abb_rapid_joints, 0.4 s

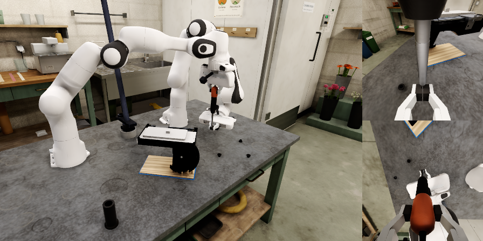R joints 65 41 -9 56 5 84 -34, 437 285 344, 1 -2 -100, -100 -2 -1, 34. L joints -37 13 19 155 88 70 13, 435 292 130, 33 -91 -27, -94 -34 0, 1. Camera 1133 -550 649, -69 60 -41, 65 76 2
T_ROB_R: MoveAbsJ [65.3,41.5,-9.4,55.9,5.0,83.6,-33.5], vmax, fine, tool0;
T_ROB_R: g_MoveTo 34.0;
T_ROB_L: MoveAbsJ [-36.8,12.9,19.2,155.5,87.6,70.3,12.7], vmax, fine, tool0;
T_ROB_L: g_MoveTo 1.3;

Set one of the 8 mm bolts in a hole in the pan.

T_ROB_R: MoveAbsJ [64.6,40.9,-8.3,56.7,4.5,83.0,-39.6], vmax, fine, tool0;
T_ROB_R: g_MoveTo 24.2;
T_ROB_L: MoveAbsJ [-36.7,12.8,19.2,155.5,87.7,70.3,12.7], vmax, fine, tool0;
T_ROB_L: g_MoveTo 0.2;
